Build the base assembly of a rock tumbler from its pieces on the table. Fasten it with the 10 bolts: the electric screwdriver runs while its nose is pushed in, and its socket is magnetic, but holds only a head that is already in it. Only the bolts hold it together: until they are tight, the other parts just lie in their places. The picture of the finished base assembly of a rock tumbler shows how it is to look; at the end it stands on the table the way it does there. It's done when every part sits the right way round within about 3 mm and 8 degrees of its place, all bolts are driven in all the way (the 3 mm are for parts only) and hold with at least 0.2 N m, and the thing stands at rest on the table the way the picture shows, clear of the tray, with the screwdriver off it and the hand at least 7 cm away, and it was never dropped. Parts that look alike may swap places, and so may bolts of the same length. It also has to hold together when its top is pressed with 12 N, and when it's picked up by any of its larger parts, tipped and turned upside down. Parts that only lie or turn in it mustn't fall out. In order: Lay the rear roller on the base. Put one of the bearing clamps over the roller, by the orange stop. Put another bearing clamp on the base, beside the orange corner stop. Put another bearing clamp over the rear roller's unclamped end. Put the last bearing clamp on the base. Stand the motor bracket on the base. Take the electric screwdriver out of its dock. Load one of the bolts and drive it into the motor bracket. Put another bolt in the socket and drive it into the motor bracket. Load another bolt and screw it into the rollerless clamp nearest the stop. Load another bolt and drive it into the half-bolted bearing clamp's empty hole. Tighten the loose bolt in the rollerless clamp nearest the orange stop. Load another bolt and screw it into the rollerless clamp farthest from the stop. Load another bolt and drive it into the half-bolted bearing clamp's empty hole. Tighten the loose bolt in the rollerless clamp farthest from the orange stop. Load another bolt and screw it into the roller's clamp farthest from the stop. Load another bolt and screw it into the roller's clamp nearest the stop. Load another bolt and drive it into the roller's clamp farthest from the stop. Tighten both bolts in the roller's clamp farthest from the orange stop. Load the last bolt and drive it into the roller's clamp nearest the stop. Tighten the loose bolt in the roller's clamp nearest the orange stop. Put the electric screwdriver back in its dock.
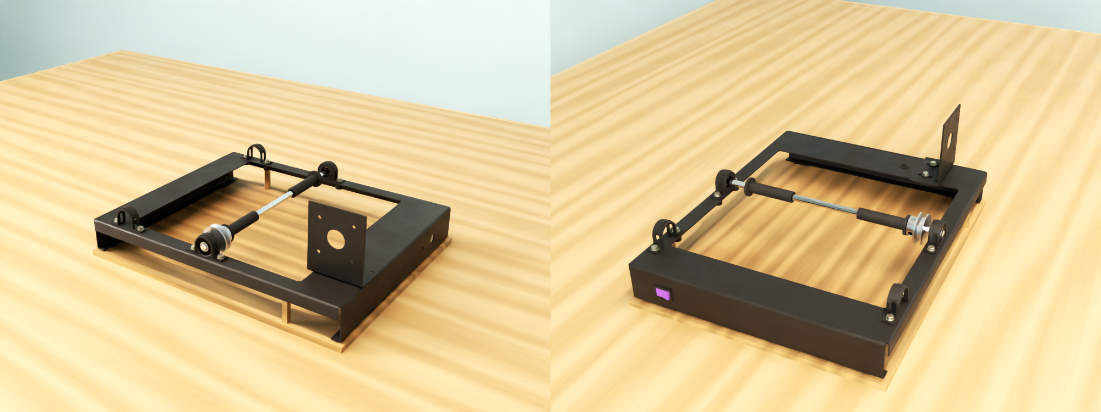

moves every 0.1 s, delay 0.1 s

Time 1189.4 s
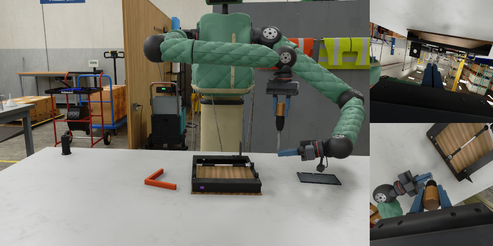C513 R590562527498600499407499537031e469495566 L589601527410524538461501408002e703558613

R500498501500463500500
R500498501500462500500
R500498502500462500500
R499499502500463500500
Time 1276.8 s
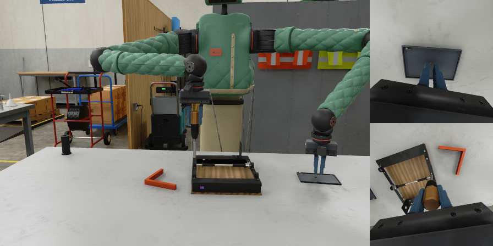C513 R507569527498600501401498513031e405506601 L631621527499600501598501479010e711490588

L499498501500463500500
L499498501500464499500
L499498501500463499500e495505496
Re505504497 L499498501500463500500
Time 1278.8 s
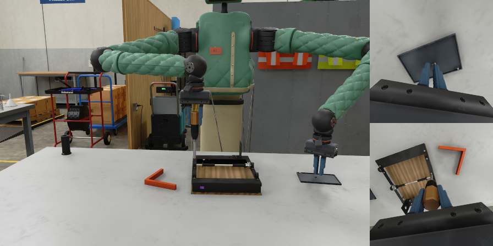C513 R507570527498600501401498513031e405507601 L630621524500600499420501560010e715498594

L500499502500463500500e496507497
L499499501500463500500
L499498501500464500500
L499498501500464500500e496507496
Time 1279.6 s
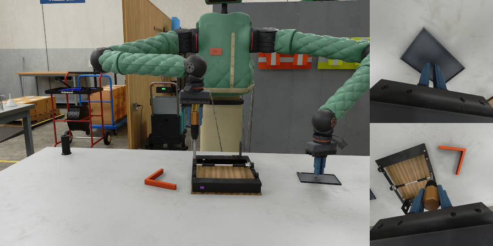C513 R507570527498600501401498513031e405507601 L632621524501600499410500456010e717502596

L499498501500464500500
L500500501500463500500e495508496
L500498500500463500500
L500498501500463499500
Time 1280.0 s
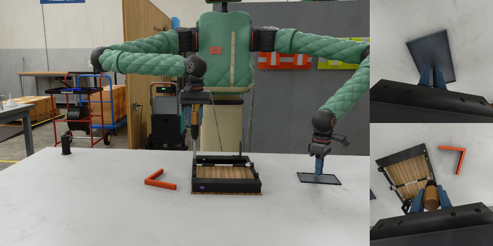C513 R507570527498600501401498513031e405507601 L633622525501600500445500416010e717504597

L500498501500464499500e496507496
L500498501500468500500
L500498501500475500500
L500498502499483500500
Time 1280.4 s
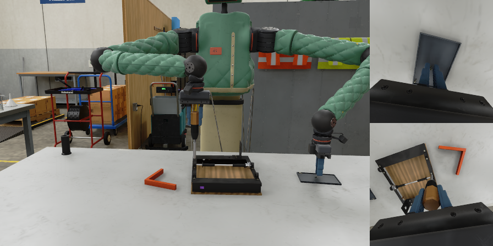C513 R507570527498600501401498513031e405507601 L633622525501600500492501400010e718506598

L499499502499491500500
L499498501
hold
hold
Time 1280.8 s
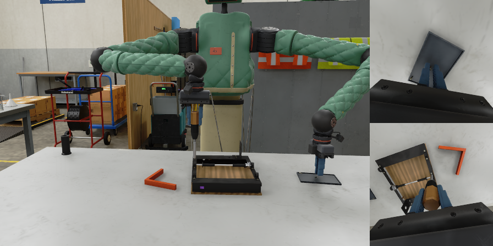C513 R507570527498600501401498513031e405507601 L633622526501600500504500400010e718506598

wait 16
L499499501
L499501501
L499502501
L499503501500499500500
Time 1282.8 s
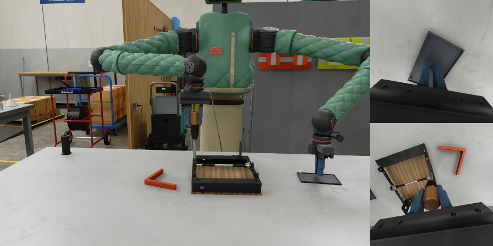C513 R507570527498600501401498513031e405507601 L633622526501600500504500400010e717507598

L500503501
L500502502
L500501502e493501492
L499501502
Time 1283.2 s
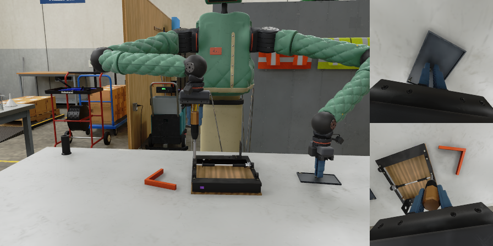C513 R507570527498600501401498513031e405507601 L633624526500600500505500400010e717507598

L499501501
L500502501
L500501500
hold
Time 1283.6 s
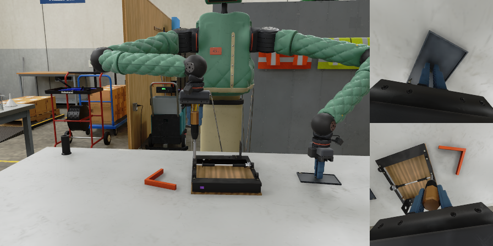C513 R507570527498600501401498513031e405507601 L633625526501600500505500400010e717507597

L499498501
hold
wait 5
L500498501500500500490
hold
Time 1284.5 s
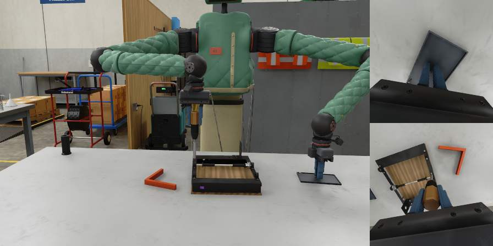C513 R507570527498600501401498513031e405507601 L633625526500600500505500400010e717507597

L499499501
hold
hold
hold
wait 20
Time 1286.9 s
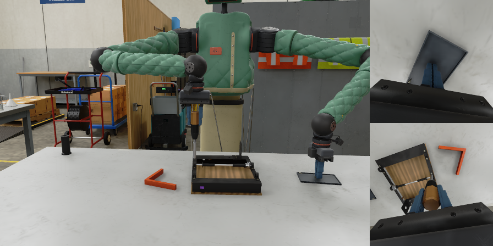C513 R507570527498600501401498513031e405507601 L633625526500600500505500400002e717507597

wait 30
R501495501500501500500 L500496501
R505486501500504500500 L500487501
R512477501500507500500 L498478501501501502500
R521469502499510500500 L492471502504503509500
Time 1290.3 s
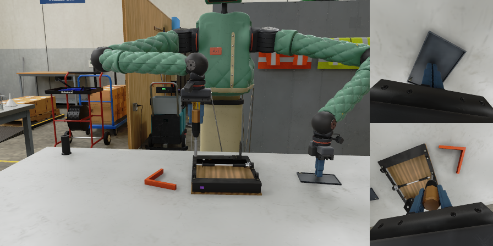C513 R510565527498600501402498518031e407506599 L633621526499600501504501400002e718506598

R530469503499513500500 L484468503506505517500
R541478503499515500500 L478466503508508525500
R546490502500515500500 L474467503508509530500e503505506
R549497502500513500500 L470472501508509532500
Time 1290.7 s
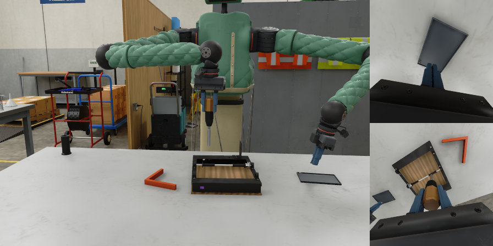C513 R527557527498600501408498538031e417504590 L625608527469594514491511401002e722504603

R549498503499513500500 L466478499507509532500
R550498503499514500500 L460484500506509533500
R548497502499514500500 L458488500505507533500
R551496503499514500500 L455490500504506534500
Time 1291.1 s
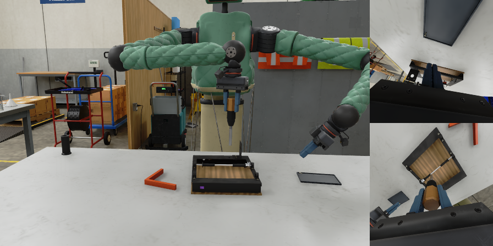C513 R548557527498600501417498556031e433506581 L609602527433569529473514405002e719514603

R551496503499514500500 L458491500503505533500e475545489
R551496503499513500500 L463494500502504530500
R550497503499513499500 L468497500502503525500e473548494
R545498503499512499500 L477499501502501518500e476546500
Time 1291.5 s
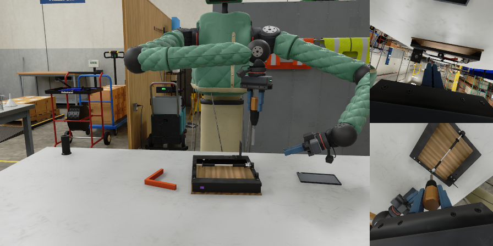C513 R570556527498600500430498571031e452508573 L593600527413534536463504407002e711531602

R540499503499511500500 L485500502501501512500e480538502
R532499502499509500500 L493499502500500506500
R524501502500507499500
R517502501500506499500 L498498501
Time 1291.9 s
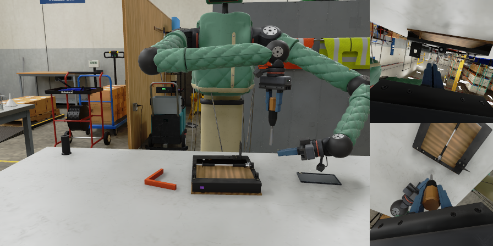C513 R585557527498600500441499580031e465509569 L589601527410524537462501407002e708540604

R512502502500504500500
R505500501
hold
hold
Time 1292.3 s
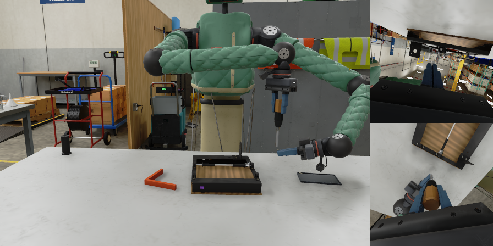C513 R588558526498600500443498582031e468510569 L589601527410524537462501407002e708540604

hold
hold
R500498502
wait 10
R502500503
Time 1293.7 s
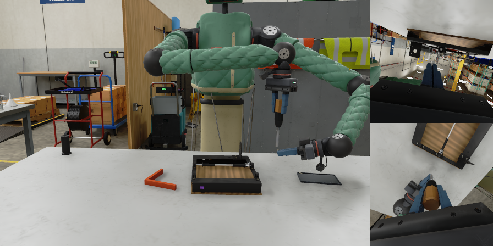C513 R589559527498600500443498582031e468510569 L589601527410524537462501407002e708540604

R504503504
R504504504
R501502502
R499500501
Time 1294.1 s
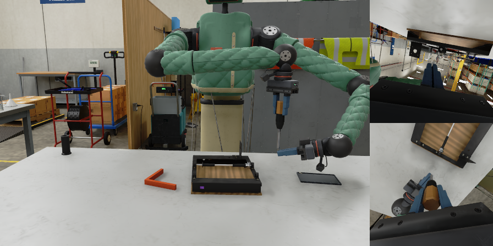C513 R590561527498600500443498582031e470511569 L589601527410524537462501407002e708540604

hold
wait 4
R499498502
R500499501
R500500501
